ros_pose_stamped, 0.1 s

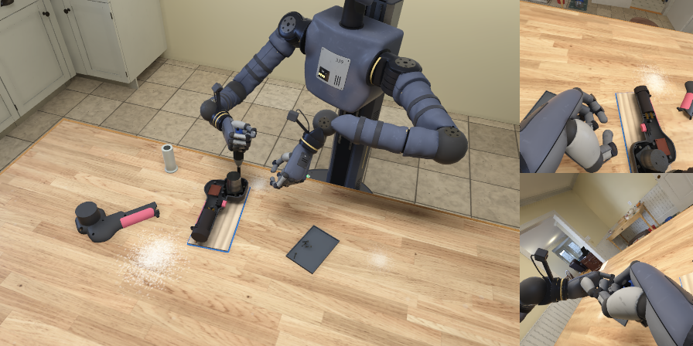R 511 51 244, -50 86 -7, 86 51 7, 0, tips 35 65 102, 20 40 67, 5 37 69, -9 31 65, -22 29 64. L 555 148 187, 27 -65 -71, -72 -63 29, 4, tips 18 -33 106, 18 -61 108, 6 -43 74, -10 -40 66, -21 -39 60. Base. Camera 1151 725 1016, -49 -52 -70, -73 69 0
right_pose: {position: {x: 0.5107, y: 0.0514, z: 0.2436}, orientation: {x: -0.344, y: -0.646, z: -0.359, w: 0.579}}
right_gripper: {position: 0.0000}
right_thumb: {thumb_x: 0.0352, thumb_y: 0.0652, thumb_z: 0.1019}
right_index: {index_x: 0.0203, index_y: 0.0396, index_z: 0.0670}
right_middle: {middle_x: 0.0055, middle_y: 0.0372, middle_z: 0.0687}
right_ring: {ring_x: -0.0089, ring_y: 0.0306, ring_z: 0.0650}
right_little: {little_x: -0.0215, little_y: 0.0292, little_z: 0.0643}
left_pose: {position: {x: 0.5549, y: 0.1476, z: 0.1870}, orientation: {x: 0.862, y: -0.335, z: 0.265, w: 0.273}}
left_gripper: {position: 0.0038}
left_thumb: {thumb_x: 0.0179, thumb_y: -0.0333, thumb_z: 0.1064}
left_index: {index_x: 0.0182, index_y: -0.0611, index_z: 0.1079}
left_middle: {middle_x: 0.0060, middle_y: -0.0432, middle_z: 0.0739}
left_ring: {ring_x: -0.0099, ring_y: -0.0403, ring_z: 0.0660}
left_little: {little_x: -0.0211, little_y: -0.0389, little_z: 0.0598}
base: {forward: 0.0000, left: 0.0000, turn_left: 0.000}

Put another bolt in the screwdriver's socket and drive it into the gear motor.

right_pose: {position: {x: 0.5125, y: 0.0501, z: 0.2387}, orientation: {x: -0.345, y: -0.644, z: -0.361, w: 0.580}}
right_thumb: {thumb_x: 0.0337, thumb_y: 0.0683, thumb_z: 0.1000}
right_index: {index_x: 0.0197, index_y: 0.0457, index_z: 0.0539}
right_middle: {middle_x: 0.0046, middle_y: 0.0442, middle_z: 0.0526}
right_ring: {ring_x: -0.0103, ring_y: 0.0425, ring_z: 0.0555}
right_little: {little_x: -0.0218, little_y: 0.0394, little_z: 0.0502}
left_pose: {position: {x: 0.5556, y: 0.1475, z: 0.1864}, orientation: {x: 0.862, y: -0.335, z: 0.264, w: 0.273}}
left_gripper: {position: 0.0041}
left_thumb: {thumb_x: 0.0179, thumb_y: -0.0334, thumb_z: 0.1064}
left_index: {index_x: 0.0182, index_y: -0.0611, index_z: 0.1078}
left_middle: {middle_x: 0.0058, middle_y: -0.0435, middle_z: 0.0736}
left_ring: {ring_x: -0.0100, ring_y: -0.0404, ring_z: 0.0661}
left_little: {little_x: -0.0209, little_y: -0.0388, little_z: 0.0598}
base: {forward: -0.0002, left: 0.0000, turn_left: 0.000}
